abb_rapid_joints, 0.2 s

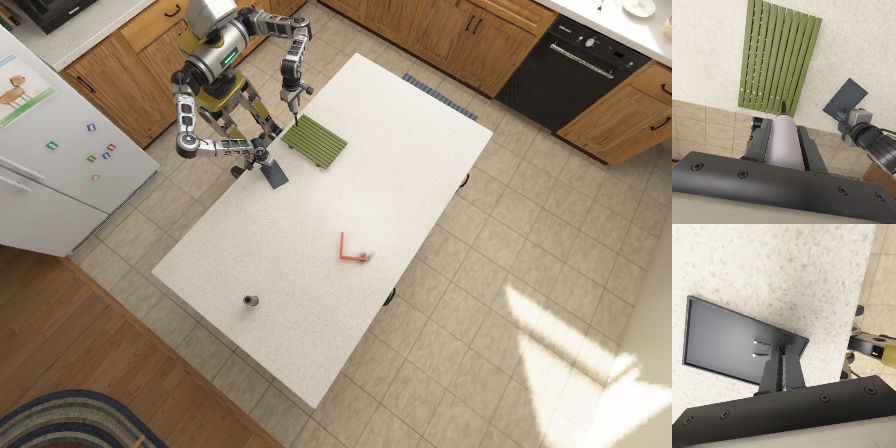R joints 90 52 -118 106 82 -63 136, 404 -242 15, -1 0 -100, -99 -17 1, 6. L joints 103 8 -82 75 100 -102 65, 461 -9 293, 0 -1 -100, -7 -100 1, 34. Torso joints 375. Base. Camera 1066 -690 1364, -13 27 -95, 85 53 4
T_ROB_R: MoveAbsJ [89.5,51.8,-118.0,106.1,81.5,-62.8,136.5], vmax, fine, tool0;
T_ROB_R: g_MoveTo 6.2;
T_ROB_L: MoveAbsJ [102.7,8.3,-82.3,74.6,100.0,-102.1,64.7], vmax, fine, tool0;
T_ROB_L: g_MoveTo 33.8;
Set_torso [375.4];
Set_base [0.0,0.0,0.0];

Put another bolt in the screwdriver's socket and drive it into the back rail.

T_ROB_R: MoveAbsJ [89.5,51.7,-118.1,106.1,81.5,-62.9,136.5], vmax, fine, tool0;
T_ROB_R: g_MoveTo 0.0;
T_ROB_L: MoveAbsJ [102.8,8.2,-82.2,74.6,100.0,-102.2,64.7], vmax, fine, tool0;
T_ROB_L: g_MoveTo 23.8;
